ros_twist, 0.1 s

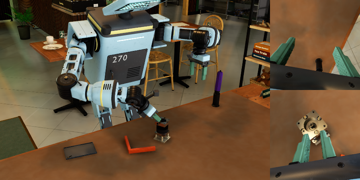R 490 -61 140, -5 66 -75, 100 0 -6, 22. L 438 238 287, 0 0 -100, -100 0 0, 80. Camera 1559 -826 870, -78 47 -40, 52 86 -1

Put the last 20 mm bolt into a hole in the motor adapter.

right_twist: {linear: {x: -0.034, y: -0.125, z: -0.001}, angular: {x: -0.26, y: 0.47, z: -0.64}}
right_gripper: {position: 0.022}
left_twist: {linear: {x: 0.000, y: 0.000, z: 0.000}, angular: {x: 0.00, y: 0.00, z: 0.00}}
left_gripper: {position: 0.080}
